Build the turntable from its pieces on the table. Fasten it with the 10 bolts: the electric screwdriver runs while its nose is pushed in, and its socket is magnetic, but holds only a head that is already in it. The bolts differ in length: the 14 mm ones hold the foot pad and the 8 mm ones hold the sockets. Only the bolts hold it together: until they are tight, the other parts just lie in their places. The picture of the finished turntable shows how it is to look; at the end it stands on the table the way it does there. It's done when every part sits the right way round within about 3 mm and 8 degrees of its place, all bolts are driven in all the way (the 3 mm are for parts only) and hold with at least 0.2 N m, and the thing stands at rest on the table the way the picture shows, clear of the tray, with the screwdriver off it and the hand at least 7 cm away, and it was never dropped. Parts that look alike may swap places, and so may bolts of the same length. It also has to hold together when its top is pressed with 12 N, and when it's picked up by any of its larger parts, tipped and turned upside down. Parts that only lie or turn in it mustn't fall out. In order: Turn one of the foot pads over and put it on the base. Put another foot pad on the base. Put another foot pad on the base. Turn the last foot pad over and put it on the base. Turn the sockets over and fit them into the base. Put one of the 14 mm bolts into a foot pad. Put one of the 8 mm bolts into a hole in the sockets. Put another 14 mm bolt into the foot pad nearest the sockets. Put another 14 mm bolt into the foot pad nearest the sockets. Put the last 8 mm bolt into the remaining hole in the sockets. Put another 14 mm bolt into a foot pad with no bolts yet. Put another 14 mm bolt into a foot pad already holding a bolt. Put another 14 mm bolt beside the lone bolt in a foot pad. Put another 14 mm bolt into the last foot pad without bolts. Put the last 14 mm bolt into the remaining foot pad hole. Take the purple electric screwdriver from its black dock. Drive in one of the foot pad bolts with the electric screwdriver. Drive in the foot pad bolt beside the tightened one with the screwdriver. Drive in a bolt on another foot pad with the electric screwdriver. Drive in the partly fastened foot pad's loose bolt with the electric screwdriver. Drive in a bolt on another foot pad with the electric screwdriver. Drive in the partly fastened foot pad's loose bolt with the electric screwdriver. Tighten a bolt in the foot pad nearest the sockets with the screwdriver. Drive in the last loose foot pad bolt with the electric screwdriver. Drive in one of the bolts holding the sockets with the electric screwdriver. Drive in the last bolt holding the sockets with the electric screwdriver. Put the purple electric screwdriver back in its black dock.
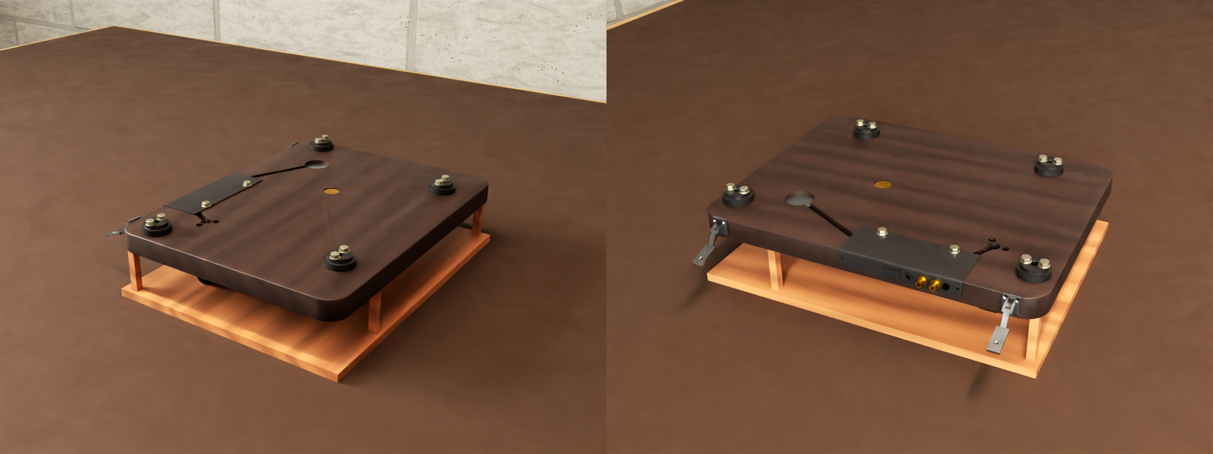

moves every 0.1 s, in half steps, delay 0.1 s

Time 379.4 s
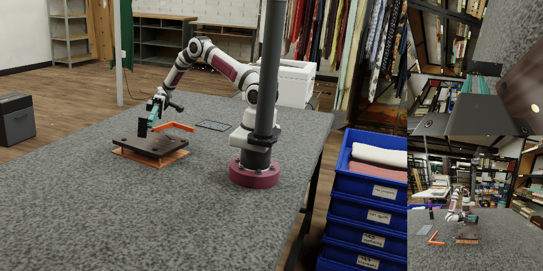C521 R461610563482511402493599513014

R519528527474524490500
R512530514487514494500
R505522507493506497500
R500514502
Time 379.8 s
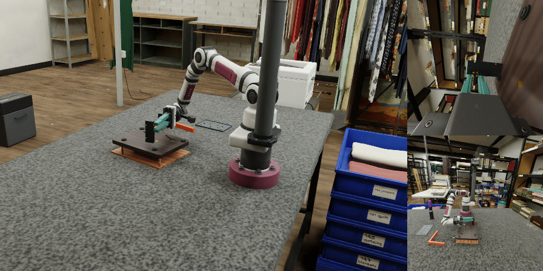C521 R464615567470499405499600500014

R500508500
hold
hold
hold
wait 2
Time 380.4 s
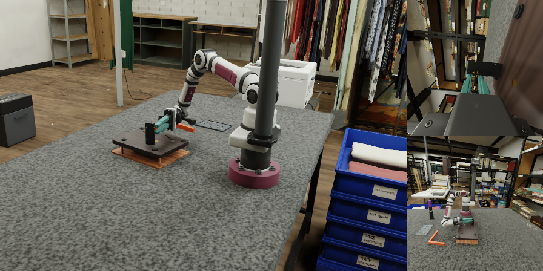C521 R464616567470499405499600499014

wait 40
R498500500
R498504500502500502500
hold
R500504498
hold
